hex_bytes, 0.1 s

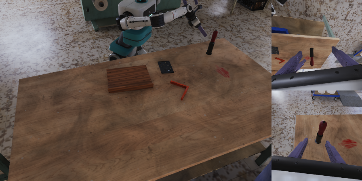R 538 744 1405, 68 73 7, 11 0 -99, 70. L 490 651 1723, 34 82 -47, 81 0 59, 118. Base. Camera 1693, 0 70 71, 100 0 0

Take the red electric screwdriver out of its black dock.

7EB8507E17E18028107377C77DF82580C801814147800800855
